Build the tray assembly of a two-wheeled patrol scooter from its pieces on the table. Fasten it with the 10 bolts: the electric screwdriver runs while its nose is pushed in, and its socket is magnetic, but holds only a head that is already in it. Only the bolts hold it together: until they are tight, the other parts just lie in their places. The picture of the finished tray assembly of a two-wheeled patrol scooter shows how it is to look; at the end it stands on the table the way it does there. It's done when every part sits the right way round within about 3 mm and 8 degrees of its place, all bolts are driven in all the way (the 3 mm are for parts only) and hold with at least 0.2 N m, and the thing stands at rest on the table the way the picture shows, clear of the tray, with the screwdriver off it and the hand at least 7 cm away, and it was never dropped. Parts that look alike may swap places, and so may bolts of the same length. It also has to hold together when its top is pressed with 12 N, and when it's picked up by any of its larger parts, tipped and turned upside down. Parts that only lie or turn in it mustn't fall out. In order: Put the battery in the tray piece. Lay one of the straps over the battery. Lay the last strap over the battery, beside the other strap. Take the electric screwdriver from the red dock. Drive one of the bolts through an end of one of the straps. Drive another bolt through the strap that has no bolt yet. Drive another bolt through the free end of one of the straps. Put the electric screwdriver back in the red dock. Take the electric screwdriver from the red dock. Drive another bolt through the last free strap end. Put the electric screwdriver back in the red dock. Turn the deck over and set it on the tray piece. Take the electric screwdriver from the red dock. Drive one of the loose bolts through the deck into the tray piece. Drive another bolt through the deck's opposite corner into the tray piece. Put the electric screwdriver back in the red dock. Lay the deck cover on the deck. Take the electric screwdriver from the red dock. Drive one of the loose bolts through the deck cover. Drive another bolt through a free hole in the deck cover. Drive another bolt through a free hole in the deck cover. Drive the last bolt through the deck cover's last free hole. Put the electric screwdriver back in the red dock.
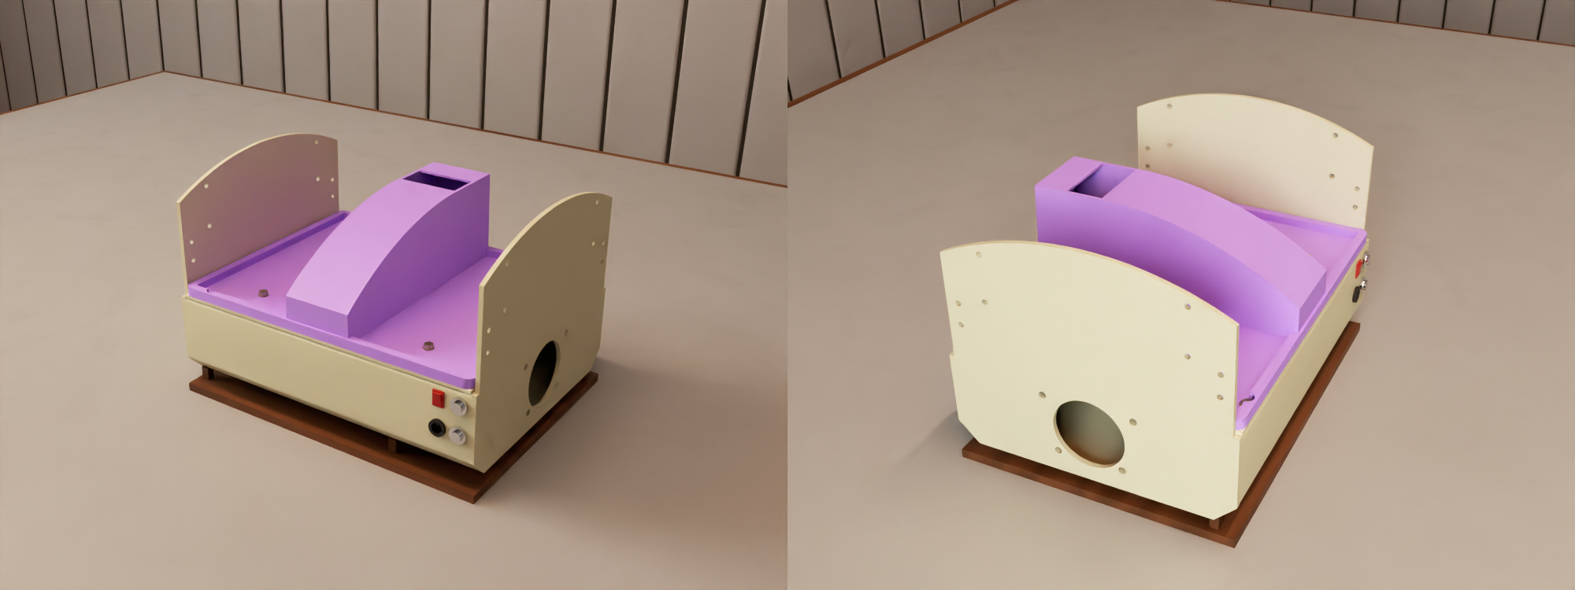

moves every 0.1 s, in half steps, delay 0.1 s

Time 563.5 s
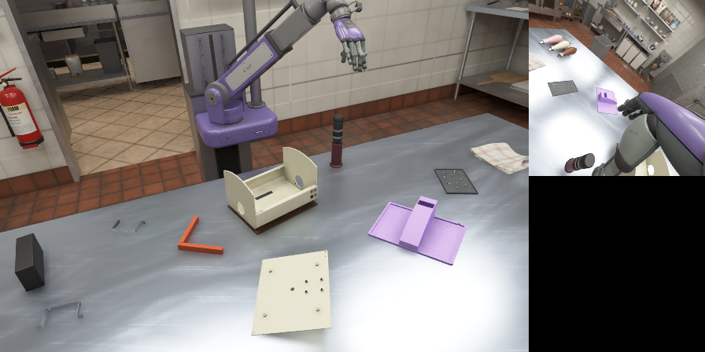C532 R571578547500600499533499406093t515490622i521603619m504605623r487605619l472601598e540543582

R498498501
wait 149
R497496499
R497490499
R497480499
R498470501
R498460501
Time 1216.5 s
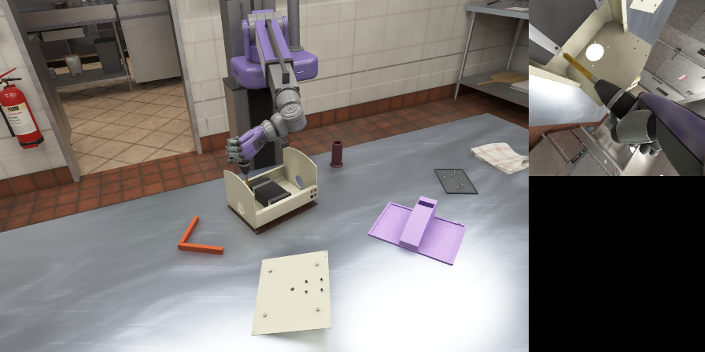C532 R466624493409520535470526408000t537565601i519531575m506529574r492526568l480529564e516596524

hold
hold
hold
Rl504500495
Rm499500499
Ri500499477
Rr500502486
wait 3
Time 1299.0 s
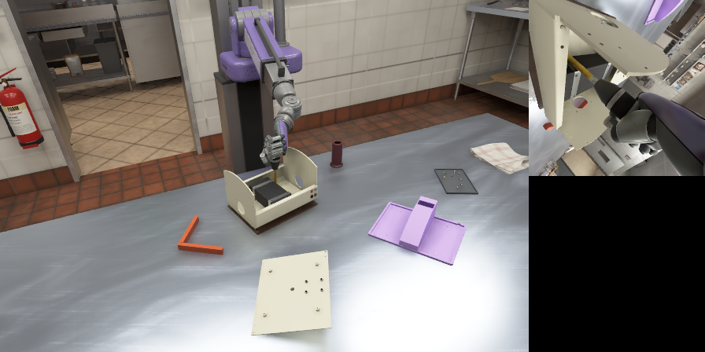C532 R491629496413515452550525417000t537565602i519531575m506529574r492526569l482529564e514603564

hold
R497500503
hold
R494498502t497510494m500501499
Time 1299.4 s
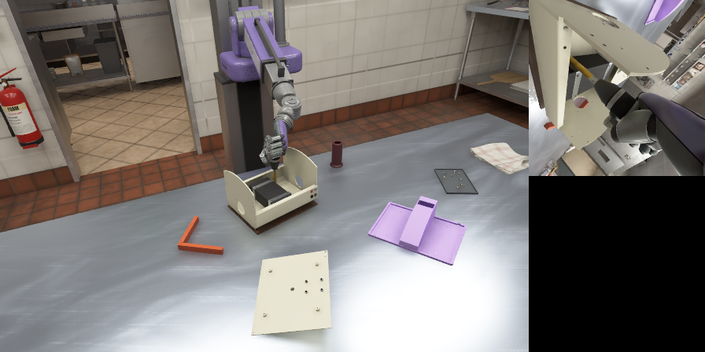C532 R490630496413515452550525417000t537565602i519531575m505529574r492526569l482529565e514603564

R496498501
hold
R502500499
Rm500500499l504502499
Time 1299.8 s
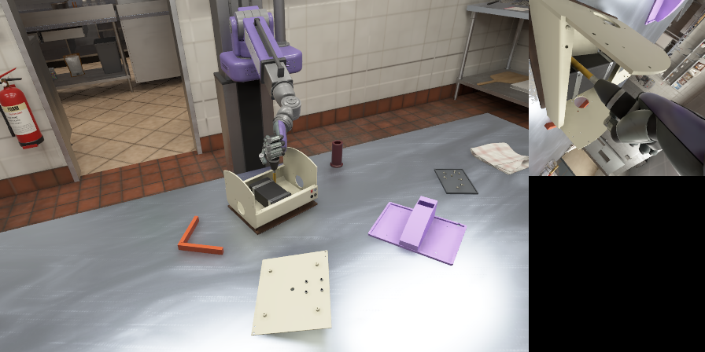C532 R490630496413515452550525417000t537565602i519531575m505529574r492526569l482529565e514603564

R500500500t496510494
hold
hold
Rl504502500
hold
Rr499502483
Rm500499499
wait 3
Rl504501500
hold
R500498500
R499498496
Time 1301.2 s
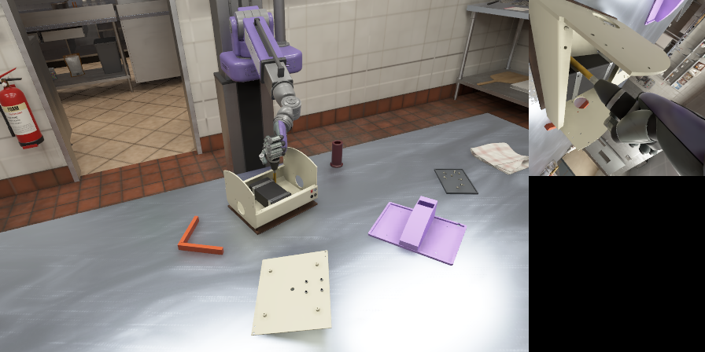C532 R490630496413516453550525417000t537565602i519531575m505529574r492526568l481529565e514603564

R499498496
R501498497l504501499
hold
R501498504m501500499
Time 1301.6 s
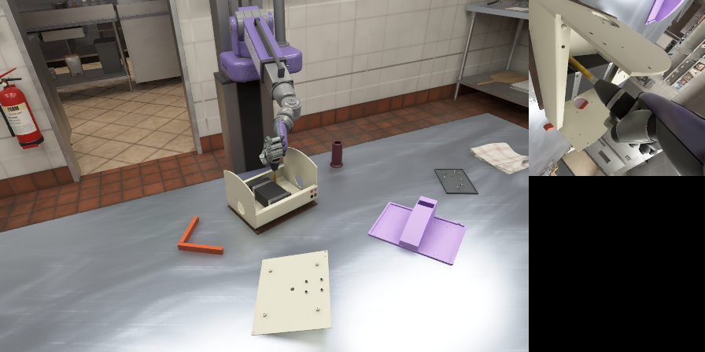C532 R490630495413515452550525417000t537565602i519531575m505529574r492526568l481529565e514603563

Rt497510494
R499498504
R499498504
R497498505m500501499
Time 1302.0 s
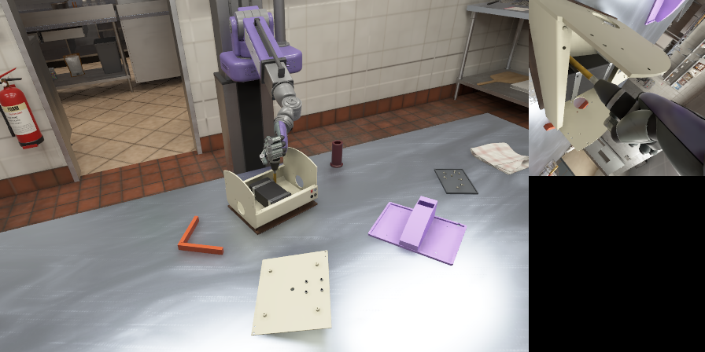C532 R490630496413515452550525417000t537565602i519531575m506529574r492526568l481529564e514603564

hold
R496498501t498510493
R496498501m499500499
R496498499
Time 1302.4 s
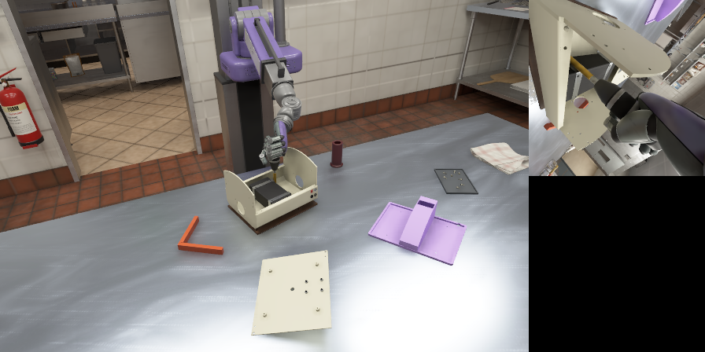C532 R490630496413515453550524417000t537565602i519531575m506529574r492526568l481529564e514603564

hold
R497500499
hold
R500498500
